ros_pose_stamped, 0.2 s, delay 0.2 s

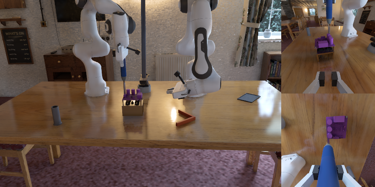R 353 -84 294, -1 1 -100, 100 0 -1, 32. L 405 186 141, -17 -96 -22, -98 17 0, 13. Camera 1678 177 585, -93 -12 -34, -11 99 -4
right_pose: {position: {x: 0.3526, y: -0.0841, z: 0.2937}, orientation: {x: -0.706, y: -0.708, z: -0.001, w: 0.007}}
right_gripper: {position: 0.0321}
left_pose: {position: {x: 0.4049, y: 0.1857, z: 0.1409}, orientation: {x: 0.502, y: -0.599, z: 0.402, w: 0.478}}
left_gripper: {position: 0.0128}

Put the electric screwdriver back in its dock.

right_pose: {position: {x: 0.3619, y: -0.0995, z: 0.3449}, orientation: {x: -0.706, y: -0.708, z: -0.004, w: 0.005}}
right_gripper: {position: 0.0000}
left_pose: {position: {x: 0.4048, y: 0.1857, z: 0.1409}, orientation: {x: 0.502, y: -0.599, z: 0.402, w: 0.477}}
